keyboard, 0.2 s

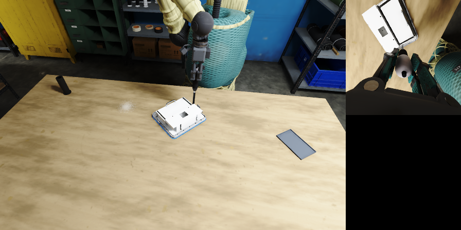R 109 522 752, -2 100 0, 14 1 99, 32. Base. Camera 750, 0 73 68, 100 1 0

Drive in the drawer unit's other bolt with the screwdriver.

> a3 r4 w7 i1 j1 x10
